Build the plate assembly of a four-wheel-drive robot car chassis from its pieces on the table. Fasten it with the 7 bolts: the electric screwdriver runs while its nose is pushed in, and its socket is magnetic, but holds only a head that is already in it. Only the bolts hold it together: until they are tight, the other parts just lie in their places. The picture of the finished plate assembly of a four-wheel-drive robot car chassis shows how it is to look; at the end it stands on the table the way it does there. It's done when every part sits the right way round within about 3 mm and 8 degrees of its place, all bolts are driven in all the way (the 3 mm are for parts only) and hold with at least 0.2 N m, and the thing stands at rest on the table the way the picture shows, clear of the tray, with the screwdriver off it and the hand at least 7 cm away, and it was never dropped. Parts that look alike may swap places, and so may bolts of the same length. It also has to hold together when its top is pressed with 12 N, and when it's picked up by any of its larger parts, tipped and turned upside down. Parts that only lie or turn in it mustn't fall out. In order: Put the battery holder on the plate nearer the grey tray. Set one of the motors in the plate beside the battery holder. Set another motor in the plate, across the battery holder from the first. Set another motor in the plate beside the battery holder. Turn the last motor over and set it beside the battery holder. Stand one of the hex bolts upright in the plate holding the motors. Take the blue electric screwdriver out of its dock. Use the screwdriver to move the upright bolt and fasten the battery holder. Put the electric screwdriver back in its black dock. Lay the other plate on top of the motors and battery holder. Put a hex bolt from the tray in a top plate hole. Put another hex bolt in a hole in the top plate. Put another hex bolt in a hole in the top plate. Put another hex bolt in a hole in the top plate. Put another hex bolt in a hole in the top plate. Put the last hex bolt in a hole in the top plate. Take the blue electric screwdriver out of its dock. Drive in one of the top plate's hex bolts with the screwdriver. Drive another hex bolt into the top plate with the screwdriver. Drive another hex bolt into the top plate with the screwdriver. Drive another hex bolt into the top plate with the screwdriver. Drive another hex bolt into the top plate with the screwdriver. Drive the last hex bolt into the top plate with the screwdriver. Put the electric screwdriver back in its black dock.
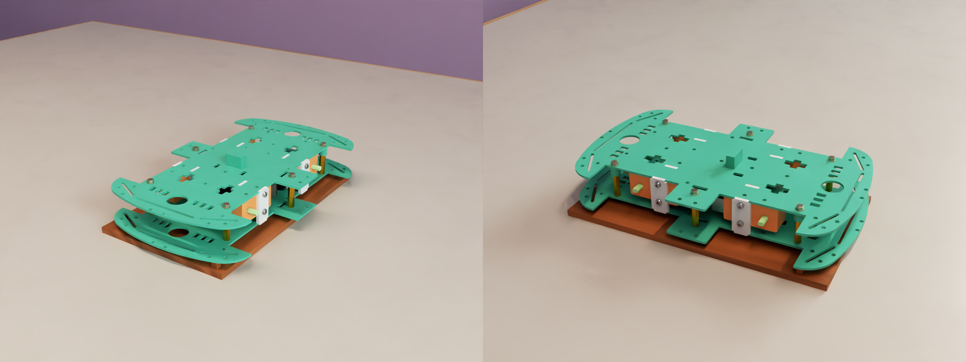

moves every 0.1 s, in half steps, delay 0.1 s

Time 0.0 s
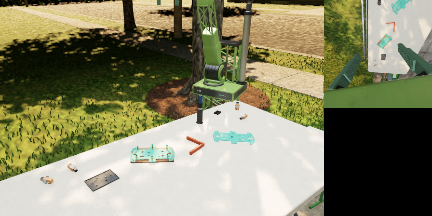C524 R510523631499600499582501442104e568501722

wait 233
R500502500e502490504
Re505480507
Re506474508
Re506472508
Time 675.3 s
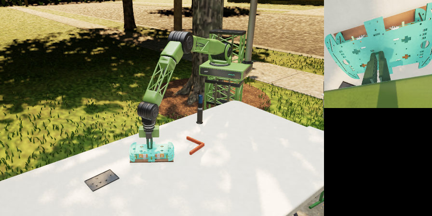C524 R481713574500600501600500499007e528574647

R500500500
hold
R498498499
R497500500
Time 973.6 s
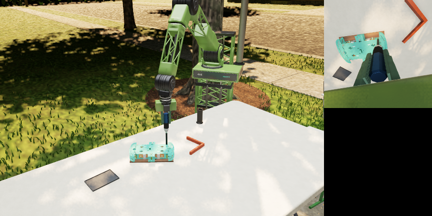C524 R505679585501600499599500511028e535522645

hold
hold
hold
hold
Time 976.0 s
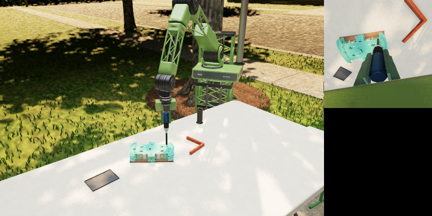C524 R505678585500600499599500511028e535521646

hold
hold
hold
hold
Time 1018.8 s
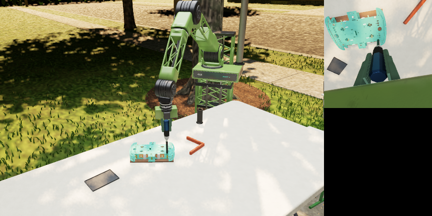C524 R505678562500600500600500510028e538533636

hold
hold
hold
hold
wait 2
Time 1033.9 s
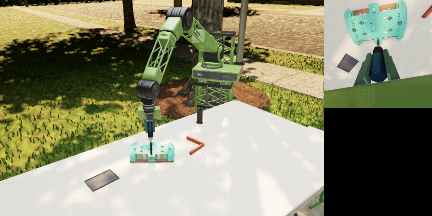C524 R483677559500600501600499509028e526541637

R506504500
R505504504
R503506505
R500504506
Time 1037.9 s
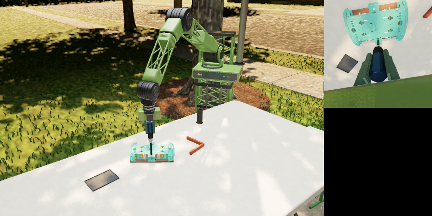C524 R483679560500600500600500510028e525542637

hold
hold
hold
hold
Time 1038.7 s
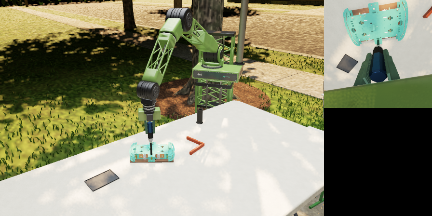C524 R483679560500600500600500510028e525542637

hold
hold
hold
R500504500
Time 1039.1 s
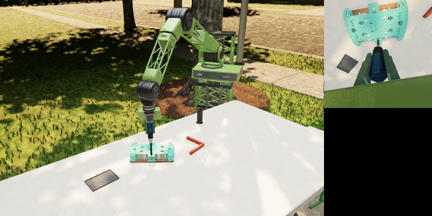C524 R483679560500600500600500510028e525542637

R500502500
R500500500
R500500500
hold
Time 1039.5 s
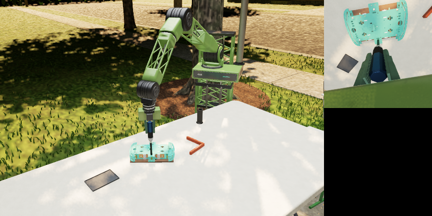C524 R483678559500600500600500510028e525541637

hold
R500506500
R500508500
R500508500
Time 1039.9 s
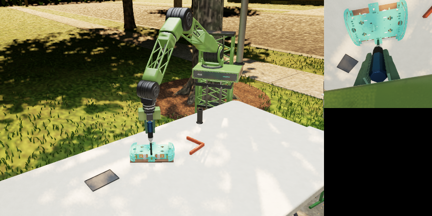C524 R483679560500600500600500510028e525542637

R500508500
R500508500
R500508500
R500508500
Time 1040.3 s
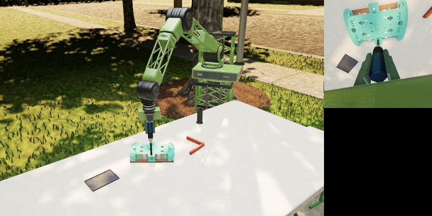C524 R483679560500600500600500510028e525542637

R500510500
hold
hold
hold
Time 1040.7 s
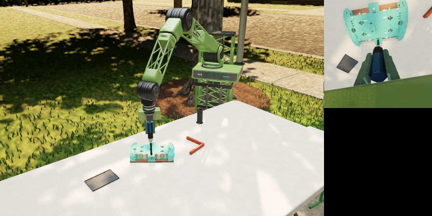C524 R483679559500600500600500510028e525542637

hold
hold
hold
R500504500
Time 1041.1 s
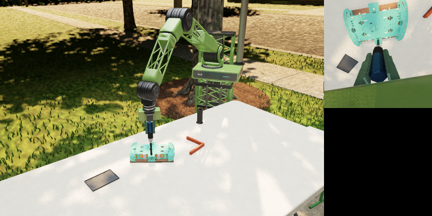C524 R483679559500600500600500510028e525542637

R500500500
R500500500
R500500500
R500500500
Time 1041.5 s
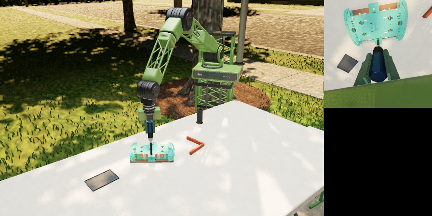C524 R483678559500600500600500510028e525541637

hold
hold
hold
hold
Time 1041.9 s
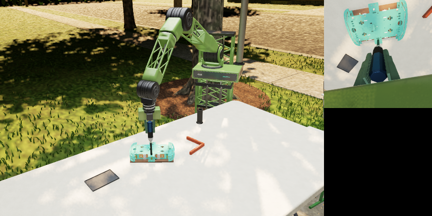C524 R483678560500600500600500510028e525541637

hold
hold
hold
hold
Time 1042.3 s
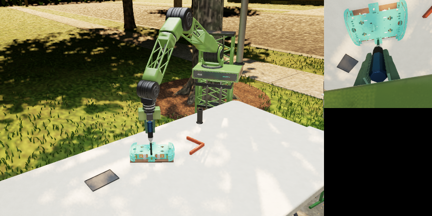C524 R483678560500600500600500509028e525541637

hold
hold
hold
hold
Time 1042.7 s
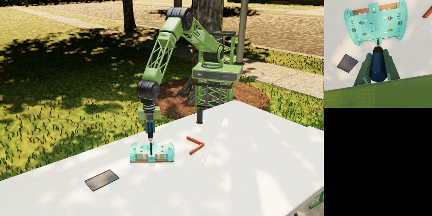C524 R483678560500600500600500509028e525541637

hold
hold
R500500500
R494500500498500496500
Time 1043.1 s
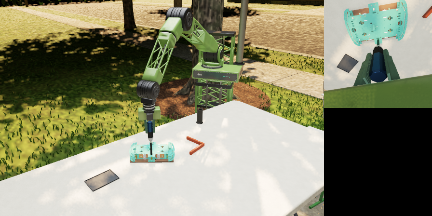C524 R483678560500600500600500509028e525541637

R476500503497500482500
R461500505494500471500
R452504509492500466500
R452506509494500471500
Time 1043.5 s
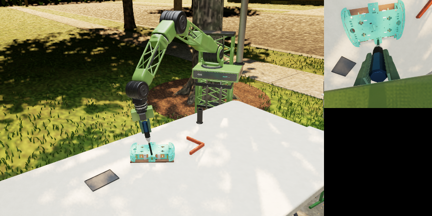C524 R477679561522598495597479510028e513548641

R458508508495500469500
R465510506495500472500
R478506504498500485500
R493498502
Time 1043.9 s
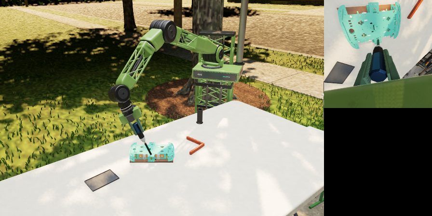C524 R470681562542591492591459511028e501559643

R502490501
R500488500
hold
R500496500
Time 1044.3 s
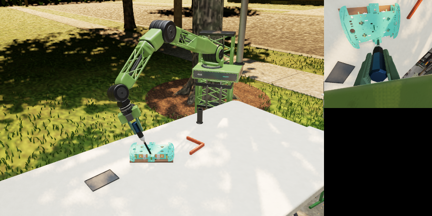C524 R470679562540591493591461511028e502558643

hold
hold
hold
hold
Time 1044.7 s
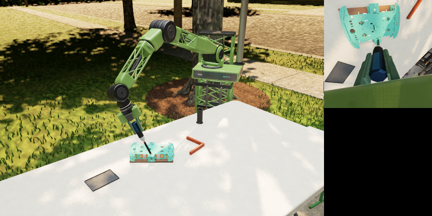C524 R470679562540591493591461511028e502558643

hold
hold
hold
hold
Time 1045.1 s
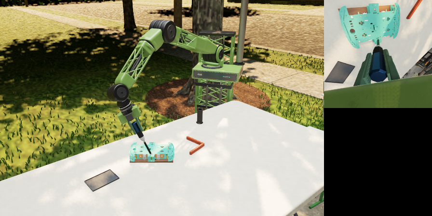C524 R470679562540591493591461511028e502558643

hold
hold
hold
hold
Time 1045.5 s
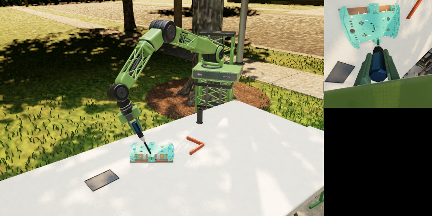C524 R470679562540591493591461511028e502558643

hold
hold
hold
hold
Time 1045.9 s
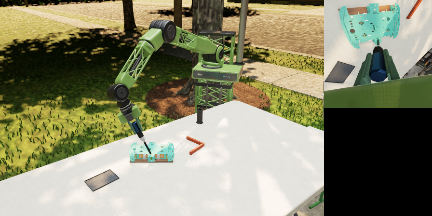C524 R470679562540591493591461511028e502558643

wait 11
R500494500500500503500
R497490500500500506500
R492486501502500513500
R484486500506500521500
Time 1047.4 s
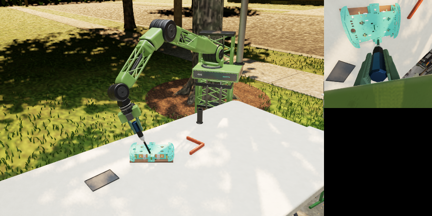C524 R469678562537593493593464511028e504555644

R483486498507500528500
R480486498506500532500
R479486500505500534500
R482484500506500532500
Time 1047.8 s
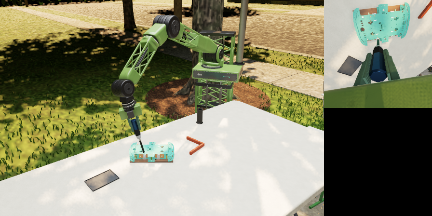C524 R465675562516599497598484510028e510548643

R487490499506500524500
R490492499502500515500
R493494499501500508500
hold
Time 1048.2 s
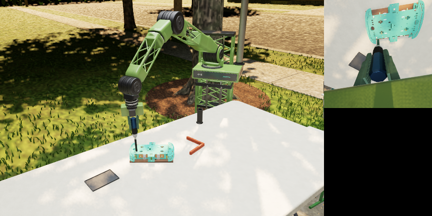C524 R462673562501600500600499509028e514545642

hold
hold
hold
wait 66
R500502503
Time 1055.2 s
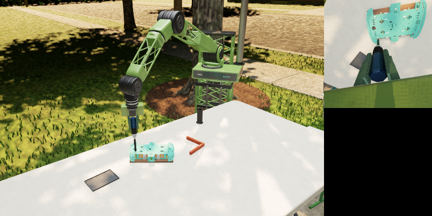C524 R462673562500600500600500510028e514545642

R499506507
R499510510
R499512510
R499510507
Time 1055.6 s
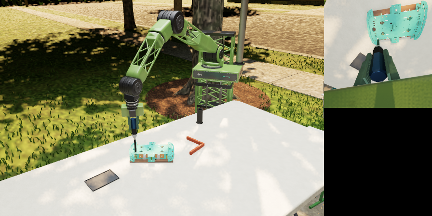C524 R462675563500600500600500510028e513545642

R499508504
R500504503
R500504500
R500502500
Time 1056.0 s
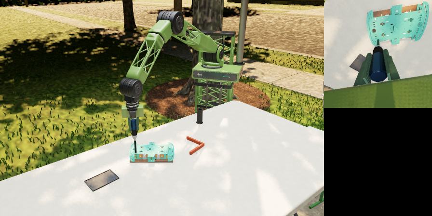C524 R462677564500600500600500510028e513546642

R500504500
hold
R500506500
R500508497
R500508494
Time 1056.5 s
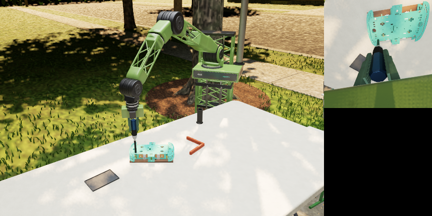C524 R462677564500600500600500510028e513547641

R502508494
R505506497
R504506501
R505506504
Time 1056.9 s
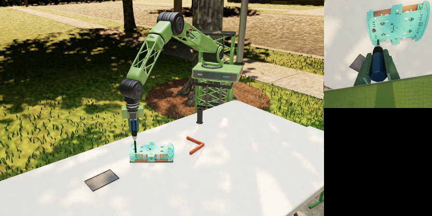C524 R462677563499600501600501509028e514547641

R502506504
R500506506
R499508504
R496506505
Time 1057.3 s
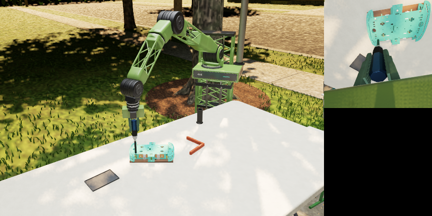C524 R462678564499600499600501510028e513546642

R494506500
R494506498
R497506497
R497506497
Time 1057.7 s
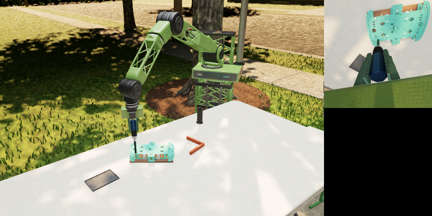C524 R461678564501600500600499510028e512547641

R500506497
R503508500
hold
R502506501
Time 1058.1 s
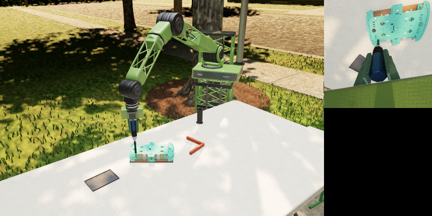C524 R462678564500600500600500510028e513547641

hold
R500508500
hold
hold
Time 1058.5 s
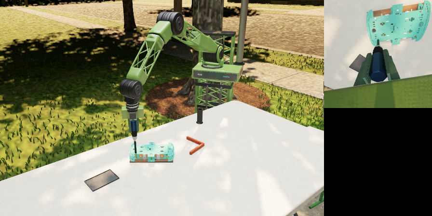C524 R462678564500600500600500510028e513547641

hold
R500508500
hold
R500508500
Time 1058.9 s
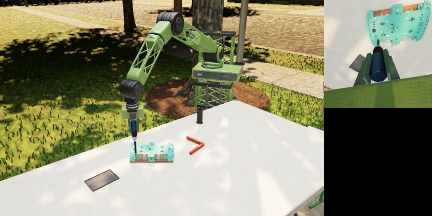C524 R462678564500600500600500510028e513547641

hold
R500508500
hold
R500508500
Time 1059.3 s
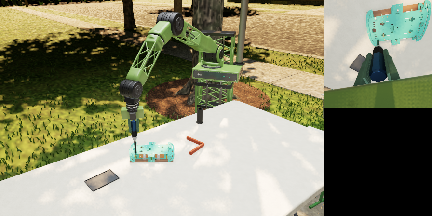C524 R462679564500600500600500510028e513547641

R500510500
hold
hold
hold
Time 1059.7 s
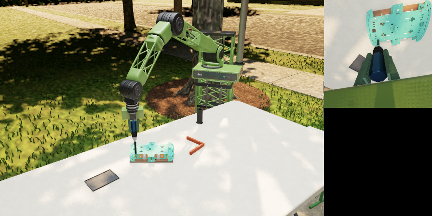C524 R462679564500600500600500510028e513548641

R500510500
hold
hold
hold
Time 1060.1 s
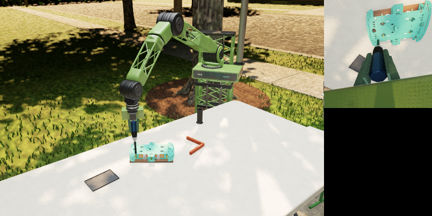C524 R462679564500600500600500510028e513548641

hold
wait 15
R500506500
R500504500
R500502500
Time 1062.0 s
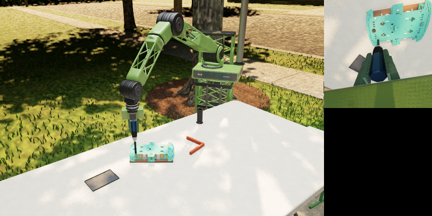C524 R462679564500600500600500510028e513548641

R500500500
hold
hold
R500506500
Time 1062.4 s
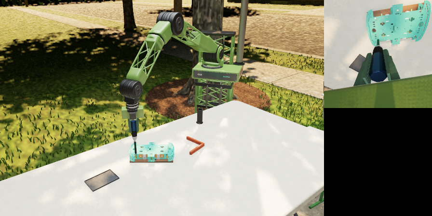C524 R462678564500600500600500510028e513547641

R500508500
R500508500
R500508500
R500510500
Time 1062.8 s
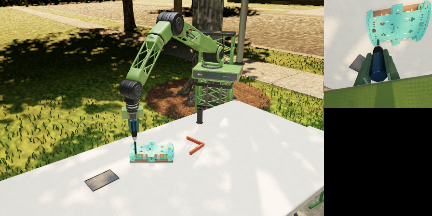C524 R462679564500600500599500510028e513548641

R500510500
R500510500
hold
R500510500
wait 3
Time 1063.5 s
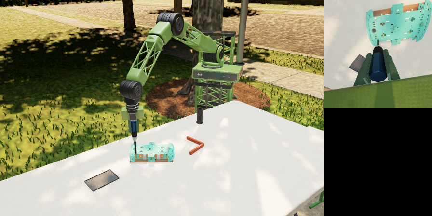C524 R462679564500600500600500510028e513548641

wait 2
R500506500
R500502500
R500502500
R500500500
hold
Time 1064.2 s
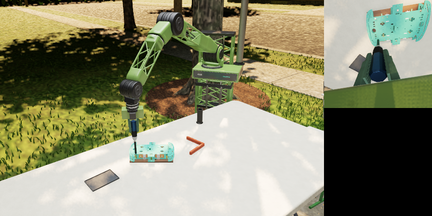C524 R462678564500600500600500510028e513547641

hold
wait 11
R500502500
R504500501499500504500
R520502504498500517500
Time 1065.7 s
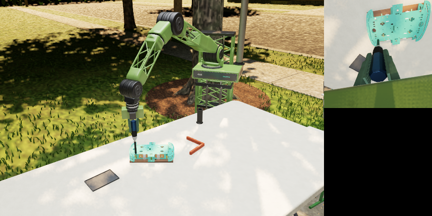C524 R462678564500600500600500510028e514546641

R536502508498500530500
R543504509497500534500
R542506507496500531500
R537508506497500524500
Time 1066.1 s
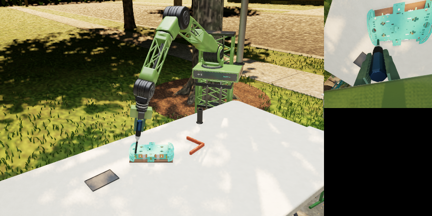C524 R469679565476597496596525509028e526537639

R534508506498500520500
R526506507498500517500
R516504503501500508500
R502498501
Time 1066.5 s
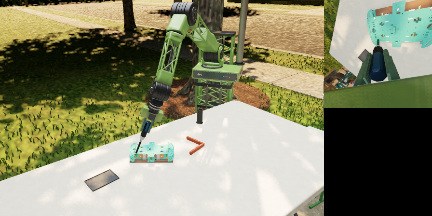C524 R475680566461592494591540509028e533535637

R500492500
R503488500
hold
hold
